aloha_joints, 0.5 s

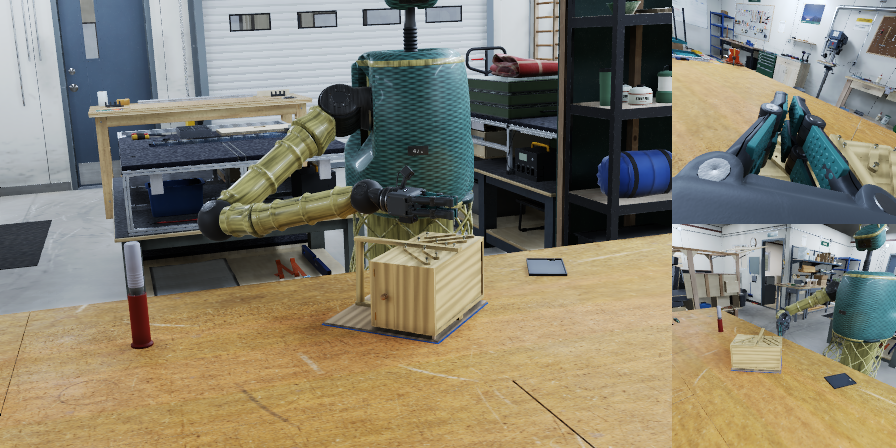R joints 43 46 124 124 -157 -19 -139, 719 16 226, 61 79 -3, 79 -61 -5, 6. Torso joints 616. Base. Camera 2573 -239 626, -97 0 -22, 1 100 -5
[0.748, 0.810, 2.164, 2.156, -2.735, -0.329, -2.428, 0.05, 0.616, 0.000, 0.000, 0.000]

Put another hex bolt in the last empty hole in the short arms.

[0.736, 0.809, 2.173, 2.156, -2.745, -0.325, -2.425, 0.00, 0.616, 0.000, 0.000, 0.000]
